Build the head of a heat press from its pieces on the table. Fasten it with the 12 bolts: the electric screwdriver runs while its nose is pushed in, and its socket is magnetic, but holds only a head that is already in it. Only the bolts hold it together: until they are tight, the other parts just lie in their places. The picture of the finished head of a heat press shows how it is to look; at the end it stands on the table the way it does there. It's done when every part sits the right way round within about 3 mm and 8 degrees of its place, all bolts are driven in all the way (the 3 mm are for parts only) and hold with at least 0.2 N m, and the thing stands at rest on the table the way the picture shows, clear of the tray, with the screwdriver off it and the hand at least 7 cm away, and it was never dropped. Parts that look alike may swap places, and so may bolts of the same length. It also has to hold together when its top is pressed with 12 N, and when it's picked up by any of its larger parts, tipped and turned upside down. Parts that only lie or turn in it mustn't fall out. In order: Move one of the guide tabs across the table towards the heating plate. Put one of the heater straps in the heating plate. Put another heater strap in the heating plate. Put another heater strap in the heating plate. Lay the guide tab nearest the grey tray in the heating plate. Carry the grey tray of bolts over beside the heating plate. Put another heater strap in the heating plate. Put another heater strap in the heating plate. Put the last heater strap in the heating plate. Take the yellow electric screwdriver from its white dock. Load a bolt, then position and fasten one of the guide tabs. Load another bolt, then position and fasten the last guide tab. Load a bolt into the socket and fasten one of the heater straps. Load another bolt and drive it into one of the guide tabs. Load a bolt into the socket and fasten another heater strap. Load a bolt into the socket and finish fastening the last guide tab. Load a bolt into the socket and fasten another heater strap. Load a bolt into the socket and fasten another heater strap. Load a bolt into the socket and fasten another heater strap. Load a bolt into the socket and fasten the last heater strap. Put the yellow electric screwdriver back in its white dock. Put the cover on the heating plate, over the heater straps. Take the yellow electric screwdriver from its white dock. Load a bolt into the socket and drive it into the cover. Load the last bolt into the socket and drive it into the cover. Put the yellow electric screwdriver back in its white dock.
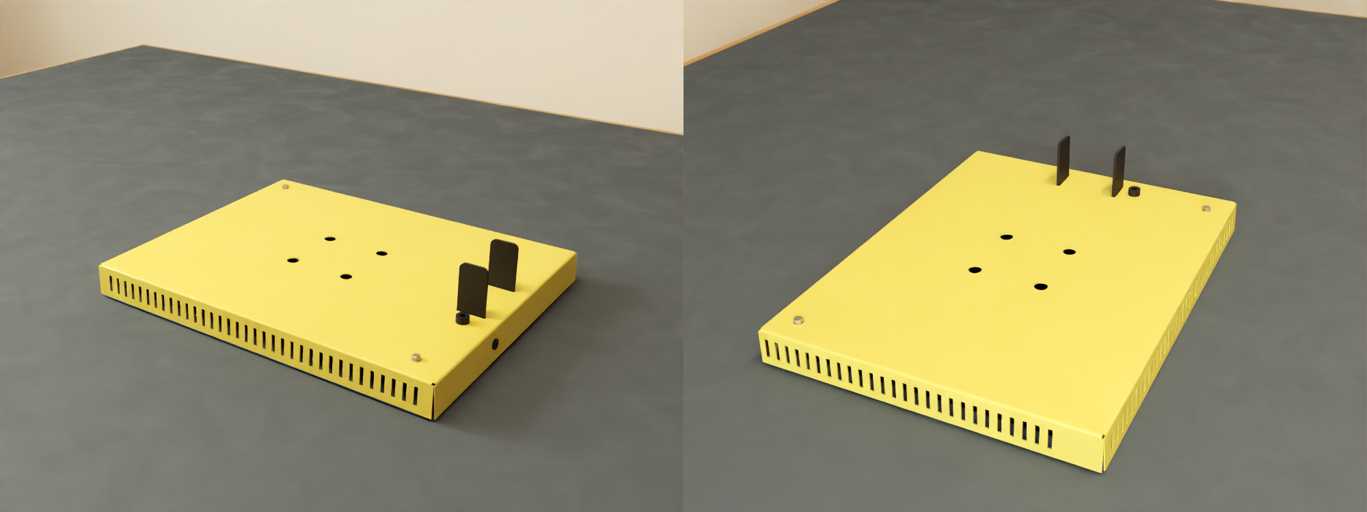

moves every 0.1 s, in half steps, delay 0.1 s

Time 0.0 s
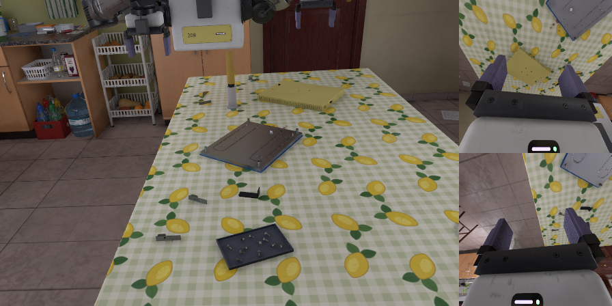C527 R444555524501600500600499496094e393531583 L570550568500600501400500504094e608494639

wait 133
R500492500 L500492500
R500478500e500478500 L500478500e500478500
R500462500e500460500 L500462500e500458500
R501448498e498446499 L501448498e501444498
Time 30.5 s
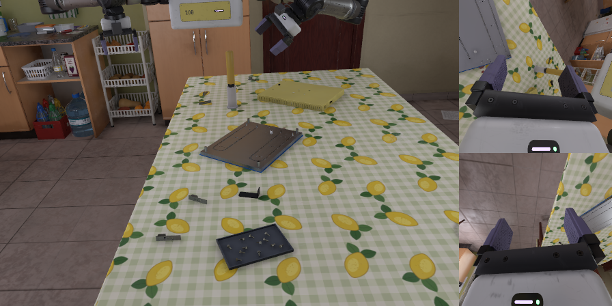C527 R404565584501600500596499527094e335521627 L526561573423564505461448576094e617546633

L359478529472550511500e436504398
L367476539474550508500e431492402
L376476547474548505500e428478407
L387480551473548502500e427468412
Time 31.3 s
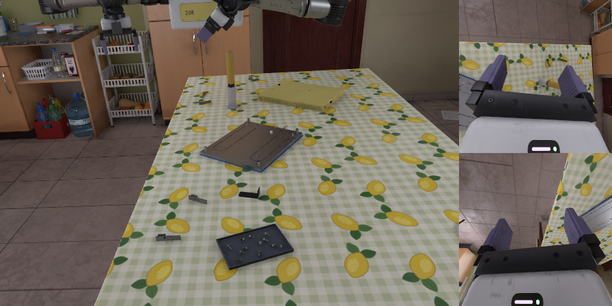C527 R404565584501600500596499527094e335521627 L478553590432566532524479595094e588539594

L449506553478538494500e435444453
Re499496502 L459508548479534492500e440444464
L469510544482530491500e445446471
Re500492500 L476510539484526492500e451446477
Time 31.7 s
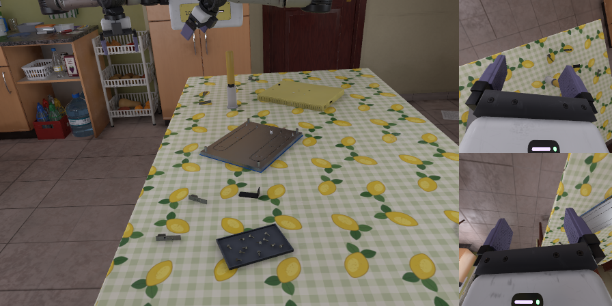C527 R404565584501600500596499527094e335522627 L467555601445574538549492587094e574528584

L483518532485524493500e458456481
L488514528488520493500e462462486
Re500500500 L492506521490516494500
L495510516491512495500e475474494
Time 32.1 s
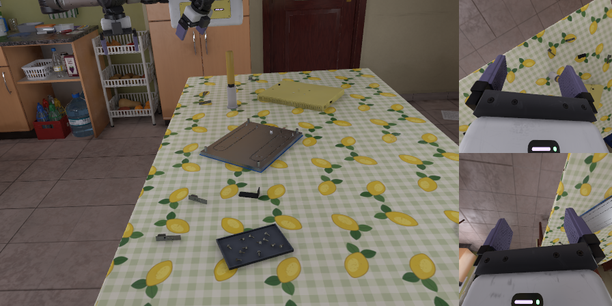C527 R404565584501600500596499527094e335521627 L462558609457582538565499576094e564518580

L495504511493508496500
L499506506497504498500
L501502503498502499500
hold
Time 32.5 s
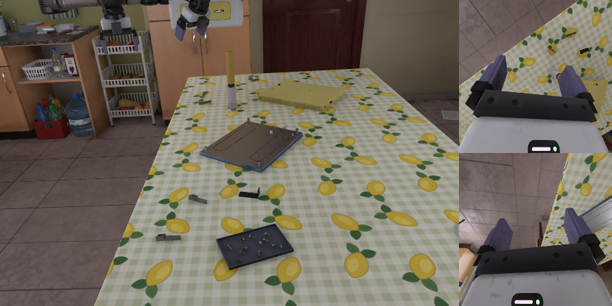C527 R404565584501600500596499527094e335521627 L462559611461584537569500573094e560514579

L500500500
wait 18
B495500506
B485500518
B472499533
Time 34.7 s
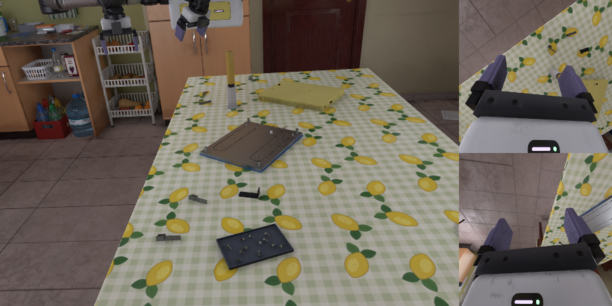C527 R404565584501600500596499527094e335521627 L462559611461584537569500573094e561514580

B460499547
B450501558
B442503567
B437506573
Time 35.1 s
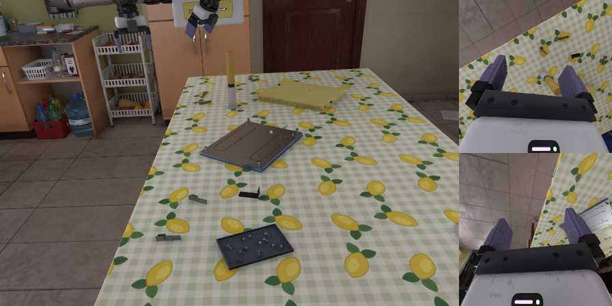C527 R417564591501600500592499540094e343521625 L471559625456584531559500581094e573514606

B435510577
B437513575
B442516571
B449517563
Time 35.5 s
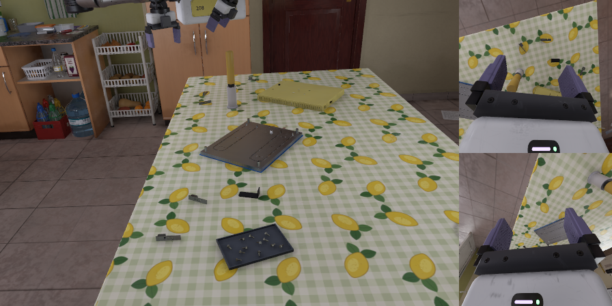C527 R442565608501600501581499559094e362521625 L487559653451584521540500592094e590514656

B458516553
B469513541
B481509526
B493504511
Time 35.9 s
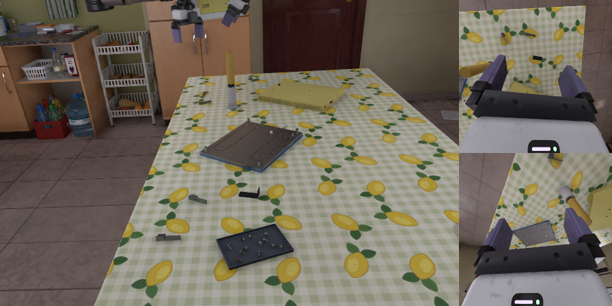C527 R460565623501600501572499570094e380521627 L498559674448584514526500597094e600514695

hold
hold
hold
hold
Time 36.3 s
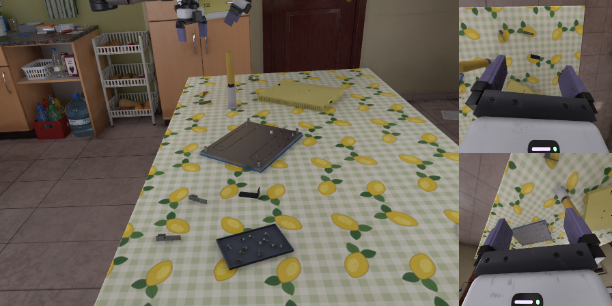C527 R463565625501600500569499572094e382521628 L500559677448584512523500597094e601514699

hold
hold
hold
hold
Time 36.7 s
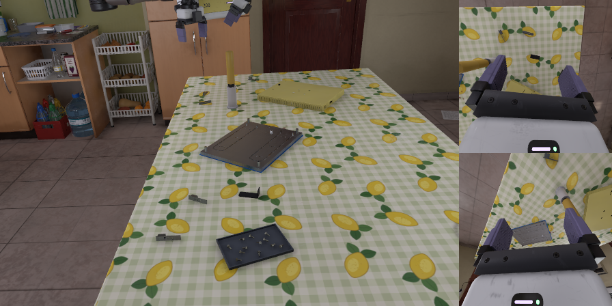C527 R463565626501600500569499572094e382521628 L500559677448584512523500597094e601514699

hold
hold
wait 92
L500506500
L500514500500500500460
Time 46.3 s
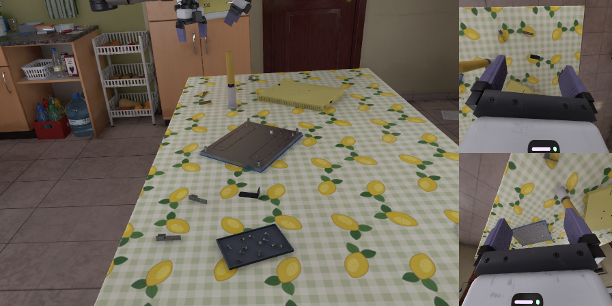C527 R463565626501600500569499572094e382521628 L500559677448584512523500597094e601514700

L499530502500500500460
L497546501500500500460
L496568502
L496588500500500500460e492548493
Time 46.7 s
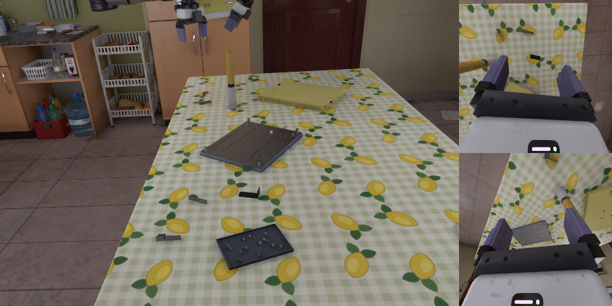C527 R463565626501600500569499572094e382521628 L499566678448584512523500597084e601518699

Re500500500 L495602501500500500465
L496606502e491560495
L497608505
L497602501
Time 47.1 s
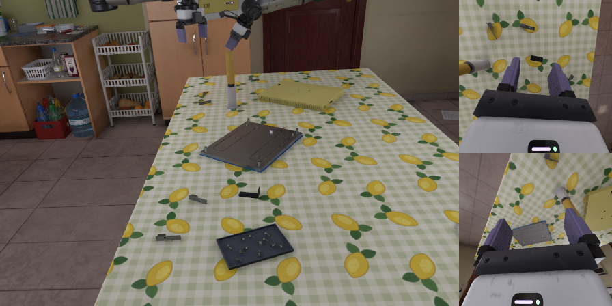C527 R463565626501600501569499572094e382522628 L498585678447584513523500597052e599530698

L496606500
L496604500
L496598502e482556503
L496594502
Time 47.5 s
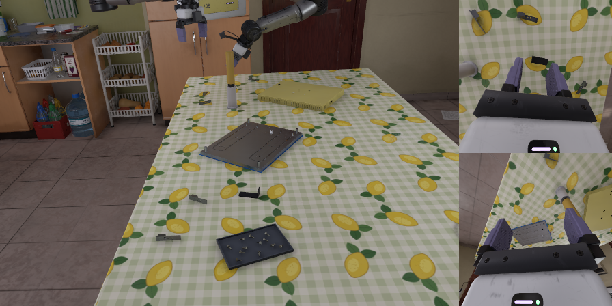C527 R463565626501600500569499572094e382522628 L497609678447584513523500597044e596544698

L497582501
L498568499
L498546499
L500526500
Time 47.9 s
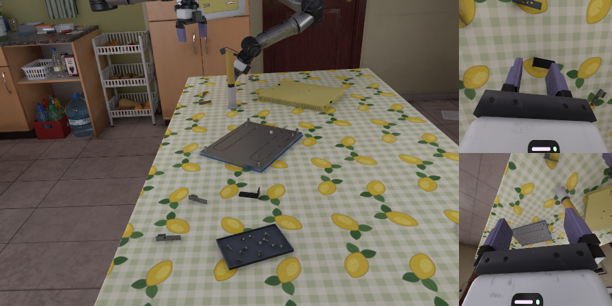C527 R463565626501600501569499572094e382522628 L497626678448584513523500597044e592555699

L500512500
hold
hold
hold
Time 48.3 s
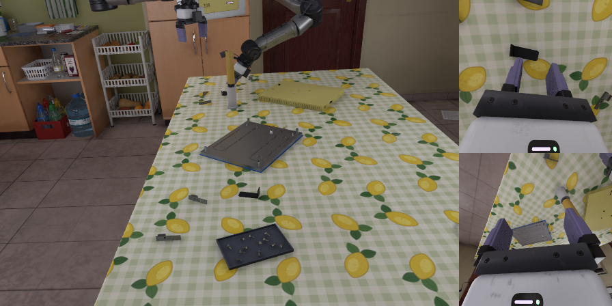C527 R463565626501600500569499572094e382522628 L497628678448584512523500597044e591557699

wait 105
L498498496
L495496490
L486490477500502500500
L480484464
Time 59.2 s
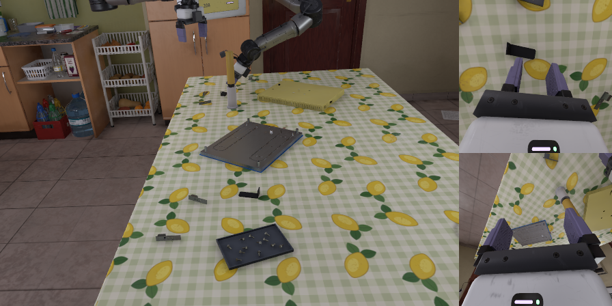C527 R463565626501600501569499572094e382522628 L496628677448584512523500597044e591557699

L473484456500504500500e468488469
L471492455
L473502463
L482514475500502500500
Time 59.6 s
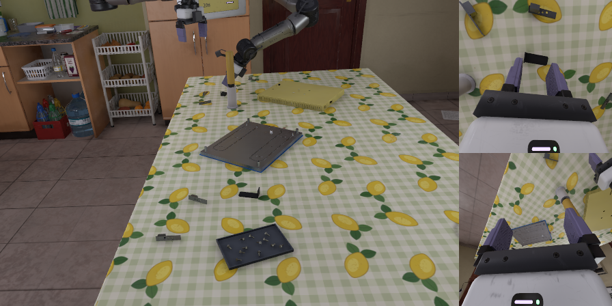C527 R463565626501600500569499572094e382521628 L492625670448584514525500597044e585555693

L492516486
L497514493
L498508499
hold
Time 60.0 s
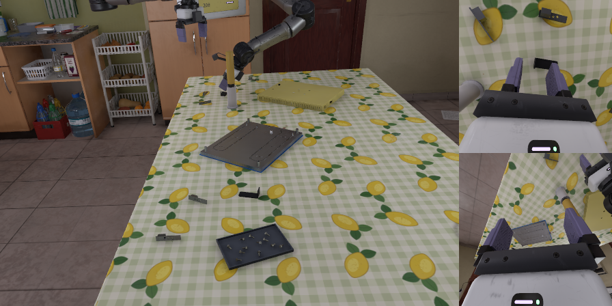C527 R463565626501600501569499572094e382521628 L489628665448584514526500597044e581557692

hold
hold
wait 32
L500506500500500500471
L501518498
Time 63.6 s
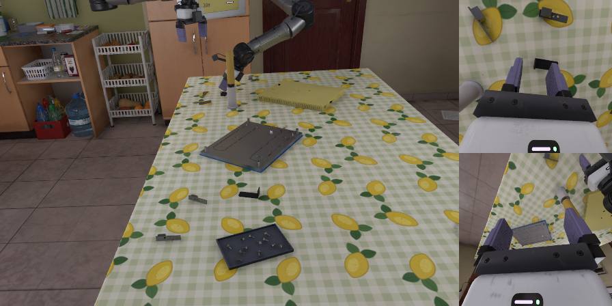C527 R463565626501600500569499572094e382521628 L488628666448584514526500597044e581558692

L500528500
L500534500
L500530500
L500520500
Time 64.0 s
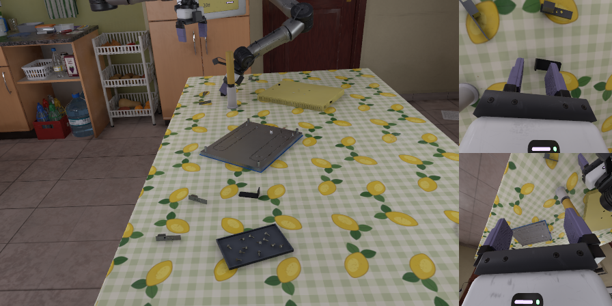C527 R463565626501600500569499572094e382521628 L488633665448584514526500597036e580561693

L500510500
hold
hold
L500500500500500500485
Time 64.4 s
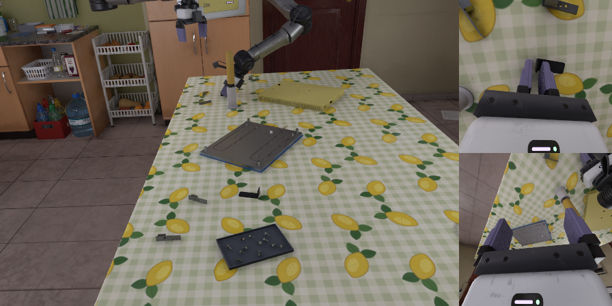C527 R463565626501600500569499572094e382521628 L488636665448584514526500597015e579563693

hold
hold
hold
hold
hold
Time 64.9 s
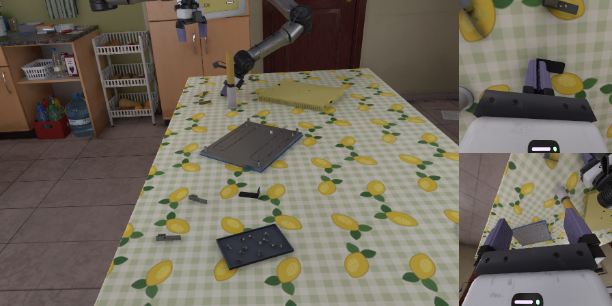C527 R463565626501600500569499572094e382521628 L489636665448584514526500597002e579563693

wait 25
L500498500
L500492500
L501482498e506482494
L504468498497500501500
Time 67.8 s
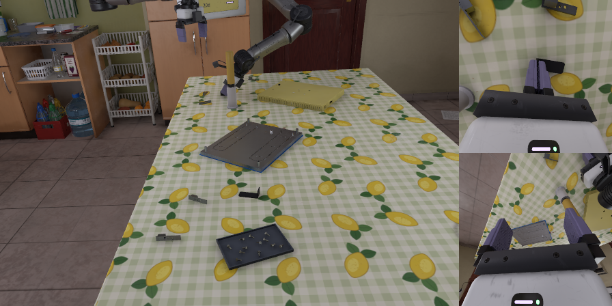C527 R463565626501600501569499572094e382521628 L488635666448584514526500597002e579563693

L507458492493504500500
L514458481484508500500
L524464463472514497500
L540472445456522495500
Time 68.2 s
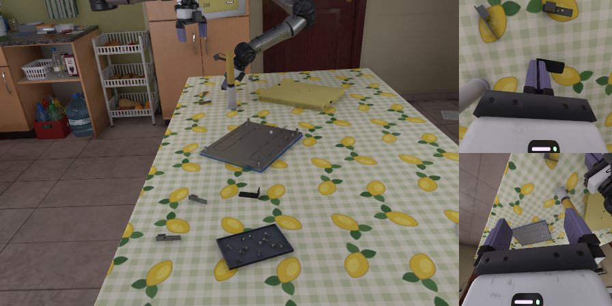C527 R463565626501600501569499572094e382521628 L491627663449585509529508595002e582557692

L552476429443528489500e526456499
L565480416433534483500
L570482407429538478500
L571486405429538471500
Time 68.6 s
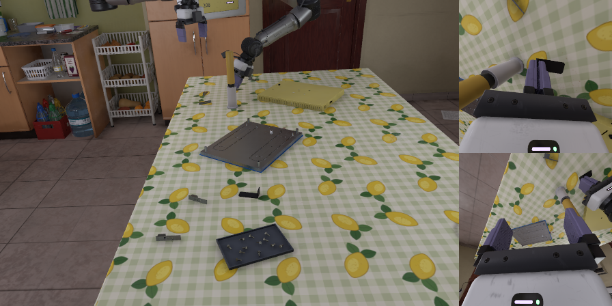C527 R463565626501600501569499572094e382521628 L500622649455588486548537580002e587548692

L571490405430536465500
L573492406432536459500
L576498408435534453500
L575504410438532448500
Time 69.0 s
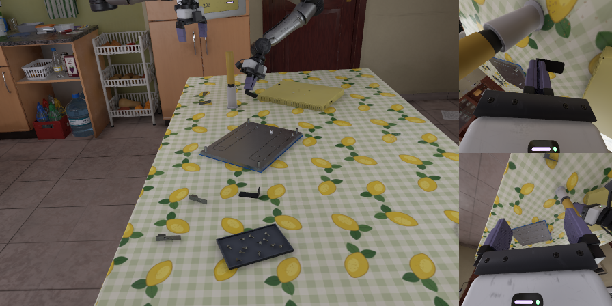C527 R463565626501600500569499572094e382521628 L517620627469581450580551533002e590544693

L572512412443528444500
L567518417448524443500
L559522426455520447500
L547530442465514458500
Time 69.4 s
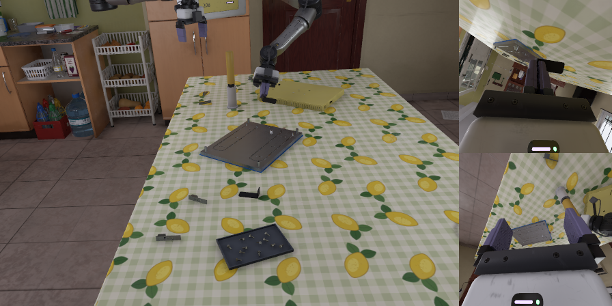C527 R463565626501600500569499572094e382521628 L530621611484567427597526502002e589548693

L534534460476508469500
L520534479487502483500
L508530491494500491500
L503524499
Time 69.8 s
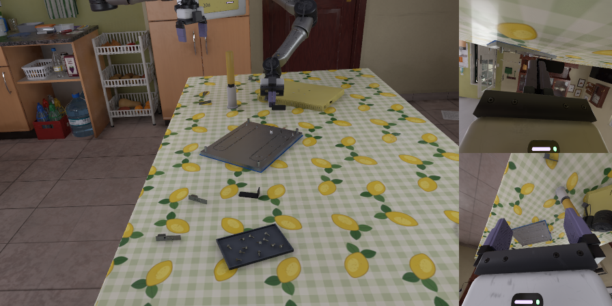C527 R463565626501600500569499572094e382521628 L538628602493555417600501492002e584557694

L502514501
L500506500
hold
hold
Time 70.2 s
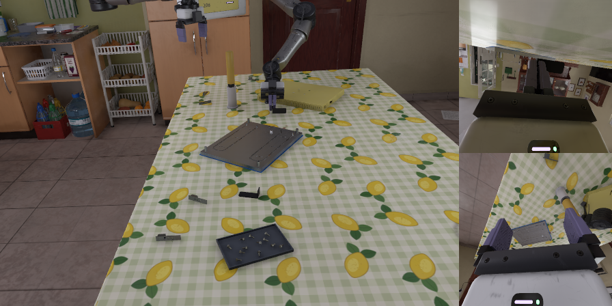C527 R463565626501600500569499572094e382521628 L538631602493554416600500492002e583560694

hold
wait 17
L500504500
L500508500
L500512500
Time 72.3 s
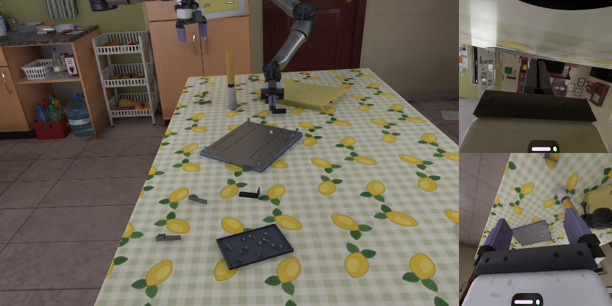C527 R463565626501600500569499572094e382521628 L538632602493554416600501492002e583560694

L499512502
L497510501
hold
L498502499
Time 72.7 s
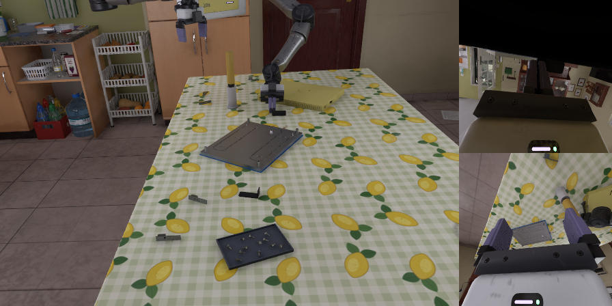C527 R463565626501600501569499572094e382521628 L538634602493554416600501492002e582562695

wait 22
L500502500500500500514
L500500500500500500510
L498500499
hold
hold
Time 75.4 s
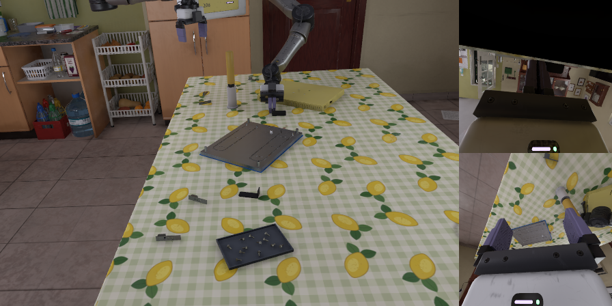C527 R463565626501600500569499572094e382521628 L538634602494554416600500493003e581562695

hold
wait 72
R500502500500498500500 L501498503
R501508498500492500500 L500492504
R503516495500484500460 L502484508
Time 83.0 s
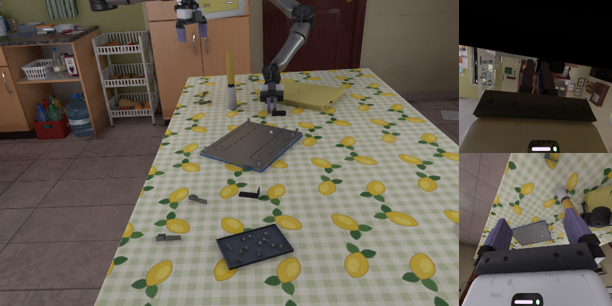C527 R463565626501600500569499572094e382521628 L538634602494554416600500492012e581562695

R506528490500472500460 L501474514
R507540488500458500460 L504466521502500501500
R510556495500444500460 L510466527505498503500
R511566502500434500462 L519470530509494508500
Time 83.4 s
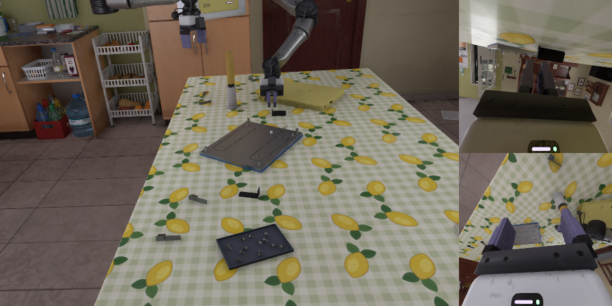C527 R464572624501600501549499587078e383524627 L538627605493555416600501493012e586558695

R509572512500428500500 L529478536515488514500
R506574520500426500500 L539480547523484521500
R504574533500426500500e509524496 L550476561529478525500
R504576544498424499500 L561472572535470528500e558428532
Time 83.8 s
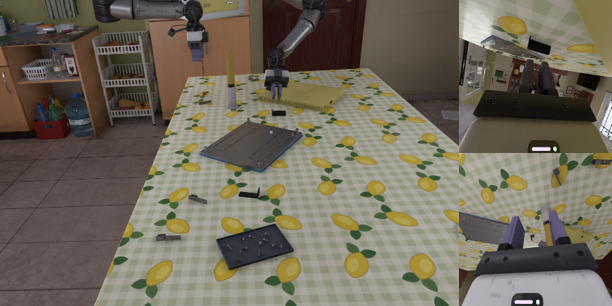C527 R466587626500600501499499600044e385530626 L545623614494564423599513503012e594550699

R503574558498424499500 L566470580538466530500
R499574572500426500500 L566468580539462528500
R497578582502426501500 L568474581540460527500
R496574591500426500500 L568470581539458524500
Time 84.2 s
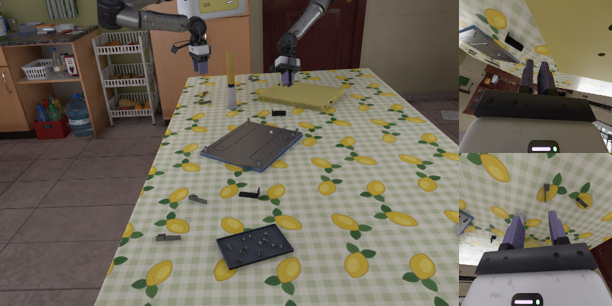C527 R466603639500600501447499585044e388536626 L558616630496581442590527533012e606536707

R494572602500426500500 L569468579539458521500
R493570608500430500500 L570468582538456518500
R493566604500438500500 L571468583540454515500e539470568
R493562589500450500500 L570466585539454512500
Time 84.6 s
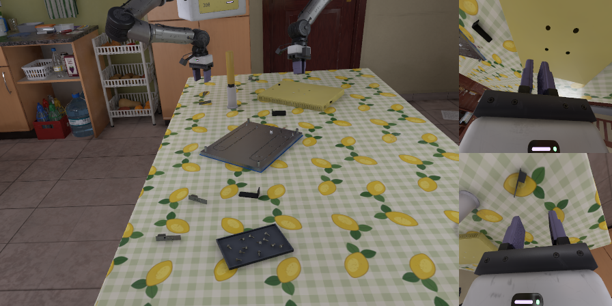C527 R465618660499600500412499547044e394547625 L573610647498593465571526566012e614523717

R493556566500464500500 L567466583537454508500
R495548544502478501500 L560466574535456505500
R496532521502490501500 L552476562531462503500
R499516506 L542482546523472500500
